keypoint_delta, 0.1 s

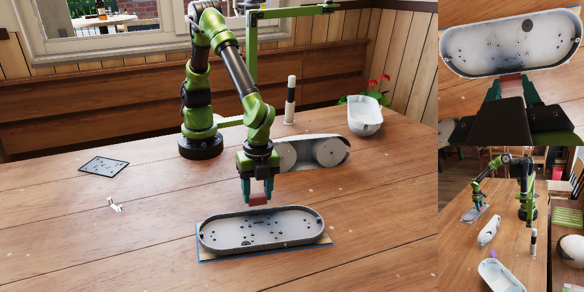R 74 480 602, 0 100 1, -99 0 -17, 46. Camera 556, -2 49 87, 100 5 0

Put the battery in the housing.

R500511482495501496504500501
